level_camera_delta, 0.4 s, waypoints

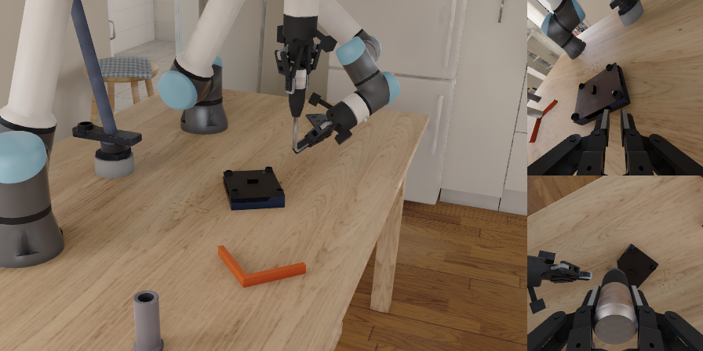R 85 370 1407, -1 100 0, -70 0 -72, 37. L 113 566 1522, -80 47 -36, -3 58 82, 14. Camera 658, 1 39 92, 100 -2 0

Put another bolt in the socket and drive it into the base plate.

R505490445500500500490 L490504490462554458500
